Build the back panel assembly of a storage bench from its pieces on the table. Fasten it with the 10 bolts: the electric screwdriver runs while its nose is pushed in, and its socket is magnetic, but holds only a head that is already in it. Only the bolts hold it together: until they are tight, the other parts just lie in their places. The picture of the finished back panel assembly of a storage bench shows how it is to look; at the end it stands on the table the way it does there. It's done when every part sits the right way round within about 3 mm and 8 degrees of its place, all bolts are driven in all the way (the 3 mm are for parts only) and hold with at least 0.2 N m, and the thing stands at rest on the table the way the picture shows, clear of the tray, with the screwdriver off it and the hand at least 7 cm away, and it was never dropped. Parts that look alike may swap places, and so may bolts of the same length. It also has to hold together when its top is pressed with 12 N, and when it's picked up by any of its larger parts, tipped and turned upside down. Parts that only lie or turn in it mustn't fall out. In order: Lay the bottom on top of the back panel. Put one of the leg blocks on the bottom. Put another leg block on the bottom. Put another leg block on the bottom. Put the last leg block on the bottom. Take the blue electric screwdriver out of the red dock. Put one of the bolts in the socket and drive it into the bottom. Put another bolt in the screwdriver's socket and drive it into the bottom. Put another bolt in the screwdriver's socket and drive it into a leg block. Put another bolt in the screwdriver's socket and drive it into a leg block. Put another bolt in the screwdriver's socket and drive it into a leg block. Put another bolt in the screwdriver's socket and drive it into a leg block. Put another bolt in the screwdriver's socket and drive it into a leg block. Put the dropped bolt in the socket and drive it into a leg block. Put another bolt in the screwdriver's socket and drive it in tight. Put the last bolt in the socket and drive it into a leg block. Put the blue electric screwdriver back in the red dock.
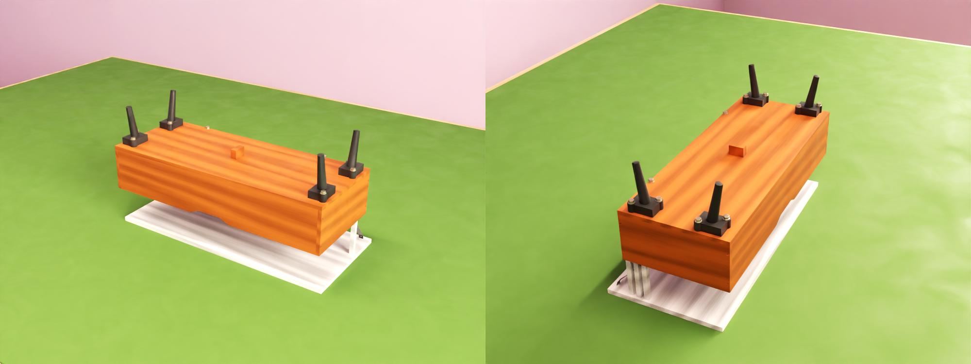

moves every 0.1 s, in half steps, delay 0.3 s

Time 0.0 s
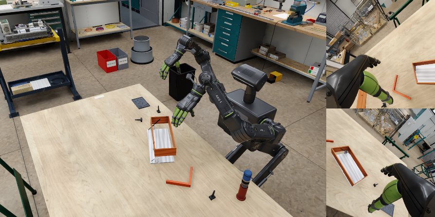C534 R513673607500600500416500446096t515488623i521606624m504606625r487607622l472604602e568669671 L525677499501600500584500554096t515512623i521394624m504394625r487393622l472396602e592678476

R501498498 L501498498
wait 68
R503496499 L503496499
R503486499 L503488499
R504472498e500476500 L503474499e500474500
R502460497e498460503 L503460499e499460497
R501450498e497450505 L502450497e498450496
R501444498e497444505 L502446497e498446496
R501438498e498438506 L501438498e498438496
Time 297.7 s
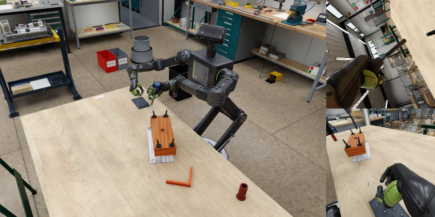C534 R461742659559578478462502408002t517534606i519560608m506543574r490540566l479539560e492720746 L482692566458520411591509459000t515457624i517447623m506458579r490462577l478463574e573672541

R494512525504472533500 L508500406493490488500
R495514526501472532500 L508504406493490488500
R495516526498472532500 L507516404493490488500
R497516525498472532500 L505520408494490490500e518506496
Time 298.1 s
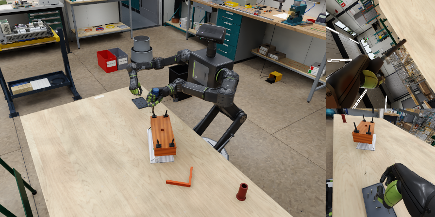C534 R458746666539592494485500401002t517534606i519560608m506543574r490540566l479539560e491716747 L484690542468518407594496467000t515457624i517447623m506458579r490462577l478463574e585669536

R496518524497474530500 L505532415494492490500
R496520521495476526500 L503540435493494492500
R499522517495480522500 L502546461497496495500
R499524514496486516500 L503546482499498498500
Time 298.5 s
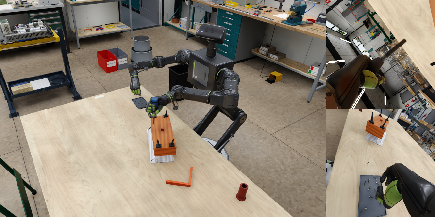C534 R456750672518598499504499400002t517534606i519560608m506543574r490540566l479539560e493716750 L485694523477515404596487475000t515457624i517447623m506458579r490462577l478463574e589670535

R501522509496492509500 L502534496e495512499
R502518503 L503522501
R503510501501500502500 L503508501
hold
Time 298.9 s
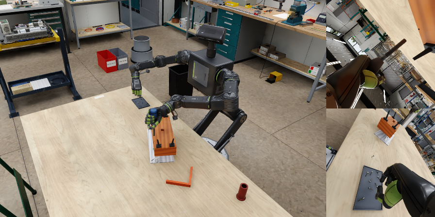C534 R454755675502600498520497402002t517534606i519560608m506543574r490540566l479539560e496716754 L485704512481512403596482479000t515457624i517447623m506458579r490462577l478463574e589675535

L504494502
hold
hold
hold
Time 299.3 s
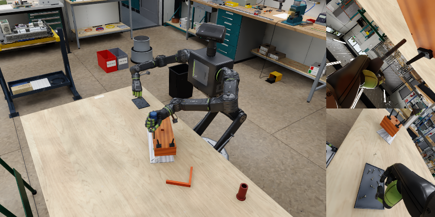C534 R454758676500600497521497402002t517534606i519560608m506543574r490540566l479539560e497715754 L485708512480512403596482479000t515457624i517447623m506458579r490462577l478463574e588676535

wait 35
L503494501
L503486501
L502478499
L500494500
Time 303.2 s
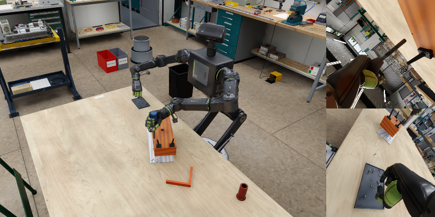C534 R454758676500600497521497402002t517534606i519560608m506543574r490540566l479539560e497715754 L485707513480512403596482479000t515457624i517447623m506458579r490462577l478463574e588676535

L501512502
L501514502
hold
hold
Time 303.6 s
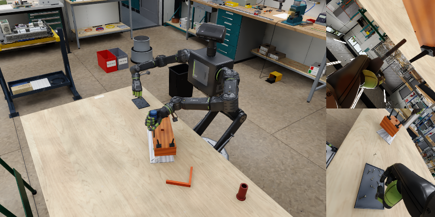C534 R454758676500600497521497402002t517534606i519560608m506543574r490540566l479539560e497715754 L485706513480512403596482479000t515457624i517447623m506458579r490462577l478463574e589676535

hold
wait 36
R503492493500506500500 L505486501
R506486482500514500500 L505470501
R507476470500524500500 L518456510502496499500
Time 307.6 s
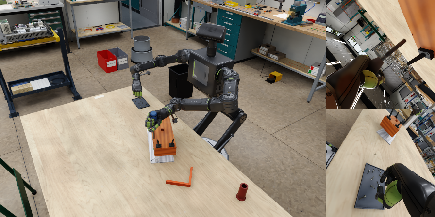C534 R454758676500600497521497402002t517534606i519560608m506543574r490540566l479539560e497715754 L485708513480512403596482479000t515457624i517447623m506458579r490462577l478463574e588677535

R509470457501532502500 L536454525502492499500
R511464449501538502500 L552454536501488502500e518476499
R512462446500542500500 L563458541503486501500
R510462447502542499500 L567462546502484499500
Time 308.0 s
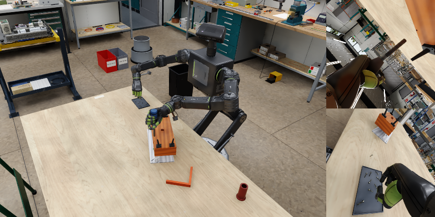C534 R455756672500600498510498401002t517534606i519560608m506543574r490540566l479539560e497715754 L487703513482512402596482480000t515457624i517447623m506458579r490462577l478463574e590674535

R510462447502542499500 L567466548502484499500
R511462449502542499500 L567470548502484499500e505482501
R511464449502542499500 L566472547500484500500
R509466453501538502500 L559478539500484500500
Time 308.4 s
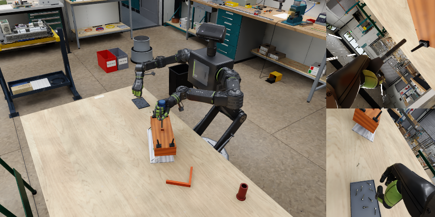C534 R457748660500600499480499402002t517534606i519560608m506543574r490540566l479539560e494716750 L500694522490512401598482488000t515456624i517447623m506458579r490462577l478463574e594670534

R508472460501532502500 L548484532502486499500
R508476467500526500500 L535486528502490499500
R507482477500518500500 L524490520500492500500e493488504
R504488488500510500500 L513494511
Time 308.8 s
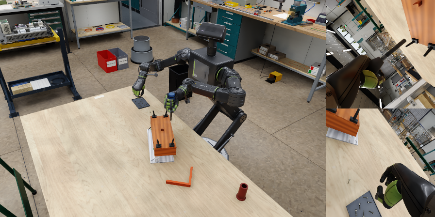C534 R459741649500600501451500413002t517534606i519560608m506543574r490540566l479539560e489720739 L513688532501512401598482499000t515456624i517447623m506458579r490462577l478463574e596667534

L506496506
hold
hold
hold
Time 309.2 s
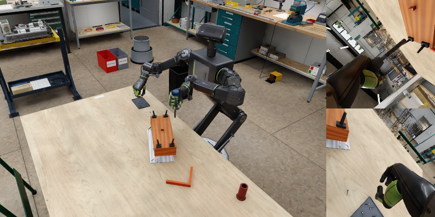C534 R460737644500600501439501421002t517534606i519560608m506543574r490540566l479539560e485723730 L519687536506511401598482504000t515456624i517447623m506458579r490462577l478463574e595665535

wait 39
R504500502500502500500
R508504502500512500500
R515510502500524500500
R524516502498538501500
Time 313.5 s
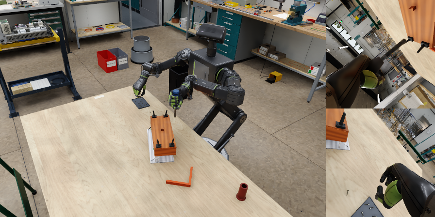C534 R460737644500600501439501421002t517534606i519560608m506543574r490540566l479539560e485723730 L519687536506511401598482504000t515456624i517447623m506458579r490462577l478463574e594665535

R529522501499546503500
R532524499499550503500
R534526498498552501500
R534528498498554501500
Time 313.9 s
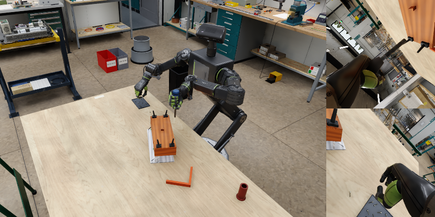C534 R463740644500600500426500433002t517534606i519560608m506543574r490540566l479539560e487726728 L519687536506511401598482504000t515456624i517447623m506458579r490462577l478463574e594665535

R529528498501550502500 L501496502
R526522496501540502500e506510464
R523520495501532502500e459450487
R518522499501530502500e420400495
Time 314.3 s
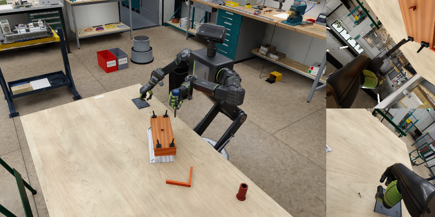C534 R470746644499600499405499468002t517534606i519560608m506543574r490540566l479539560e490734720 L519687536506511401598482504000t515456624i517447623m506458579r490462577l478463574e594665535

R516528504502534499500e421390482
R518532506501536497500e441406468
R512530504500526500500e467440473
R507526503500512500500e486472485 L504496502503500501500
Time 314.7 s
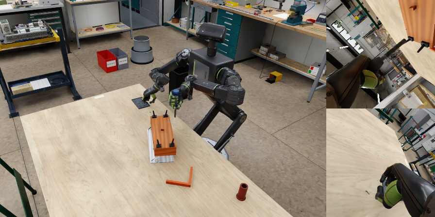C534 R475752643496600501400496498002t517534606i519560608m506543574r490540566l479539560e479719714 L519687536506511401598482504000t515456624i517447623m506458579r490462577l478463574e594665535

R503514501
hold
hold
hold
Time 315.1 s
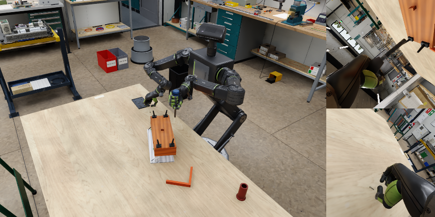C534 R477758643496600501401496514002t517534606i519560608m506543574r490540566l479539560e475711710 L519686536506512401598482504000t515456624i517447623m506458579r490462577l478463574e594665535

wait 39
R501500502
R502510503
R502524503
R502534503
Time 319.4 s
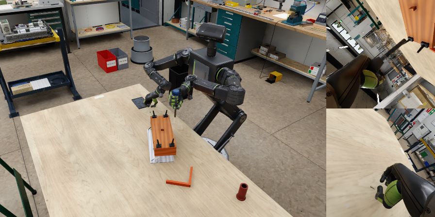C534 R477759643497600501401497513002t517534606i519560608m506543574r490540566l479539560e475711710 L519686536506512401598482504000t515456624i517447623m506458579r490462577l478463574e595665535

R502536503498498501500
R504532502e504506502
R501524502
R500512500 L501498502
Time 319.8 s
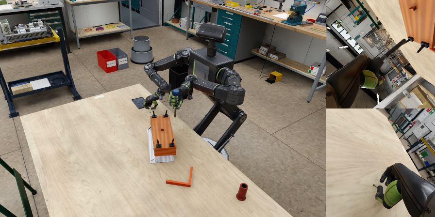C534 R477766643497600501401497513002t517534606i519560608m506543574r490540566l479539560e476714711 L519686536506512401598482504000t515456624i517447623m506458579r490462577l478463574e595665535

hold
hold
hold
hold
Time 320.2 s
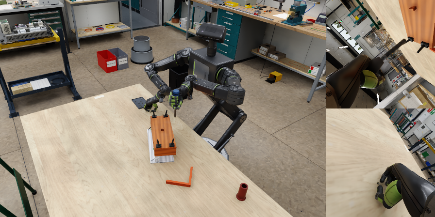C534 R477770643497600501401497513002t517534606i519560608m506543574r490540566l479539560e476715711 L519687536506512401598482504000t515456624i517447623m506458579r490462577l478463574e594665535

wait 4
R501500502
R501502502
hold
R501500502
R501502502
hold
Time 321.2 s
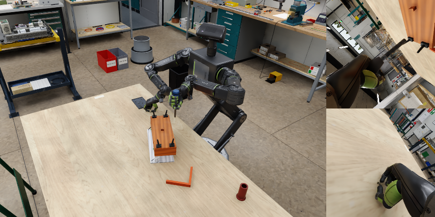C534 R477770643497600501401497513002t517534606i519560608m506543574r490540566l479539560e476715711 L519687536506512401598482504000t515456624i517447623m506458579r490462577l478463574e594665535

R501502502
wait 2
Ri499499501
R502500503
Rt500504501i500495501
hold
Ri500495500
Rt500502500i500495500
hold
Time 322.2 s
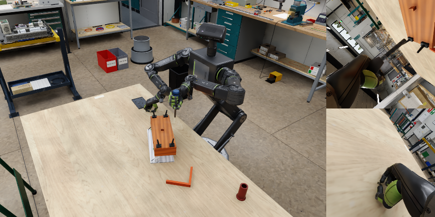C534 R477770643496600501401496513001t517535606i518558608m506543574r490540566l479539560e477715711 L519687536506512401598482504000t515456624i517447623m506458579r490462577l478463574e594665535

Rt500503500i500497500
Rt500499500i500499500
Rt501502498i501497498m500500499r500500499l500500499
Rt501504497i501495497m500500497r500500497l500500497
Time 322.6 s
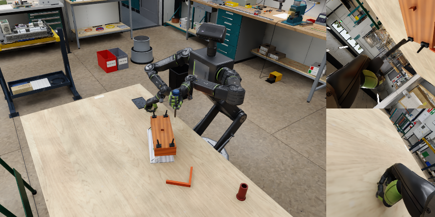C534 R477770643496600501401496513000t517539607i519553608m506543574r490540566l479539560e477715711 L519687536506512401598482504000t515456624i517447623m506458579r490462577l478463574e594665535

Rl501500497
Rm500500497r500500497
Rm500500497r500500497l501501498e579620527
Rm500500497l500500498
